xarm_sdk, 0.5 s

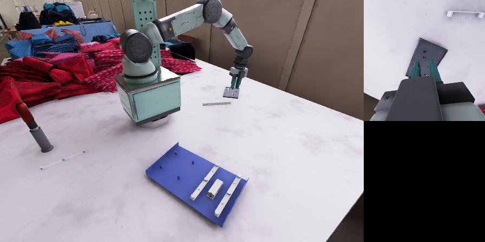R 69 554 58, -6 -6 -100, -30 -95 8, 24. Camera 772 -308 553, -69 44 -58, 56 83 -3
arm.set_servo_cartesian([69.0, 554.0, 57.9, 175.5, 2.0, -17.9])
arm.set_gripper_position(213)

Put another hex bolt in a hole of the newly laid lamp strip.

arm.set_servo_cartesian([38.2, 599.7, 33.8, 180.2, -0.1, -17.8])
